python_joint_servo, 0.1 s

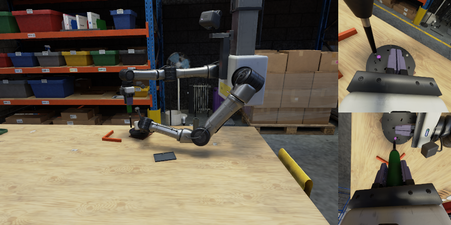R joints 87 5 -78 45 79 -95 8, 691 -59 235, 2 1 -100, -50 86 0, 30. L joints 35 0 -25 69 70 -55 120, 635 -58 79, 32 -88 -34, -94 -35 0, 1. Torso joints 295. Base. Camera 512 1269 583, -6 -95 -31, -100 7 -3
right.servo_j([1.516, 0.092, -1.357, 0.782, 1.377, -1.663, 0.145])
right.gripper.move(0.030)
left.servo_j([0.613, -0.008, -0.432, 1.204, 1.217, -0.962, 2.102])
left.gripper.move(0.001)
torso.move(0.295)
base.move(0.000, 0.000, 0.000)

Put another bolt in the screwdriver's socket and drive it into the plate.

right.servo_j([1.510, 0.091, -1.358, 0.780, 1.374, -1.658, 0.144])
right.gripper.move(0.000)
left.servo_j([0.609, -0.011, -0.430, 1.188, 1.224, -0.957, 2.081])
left.gripper.move(0.005)
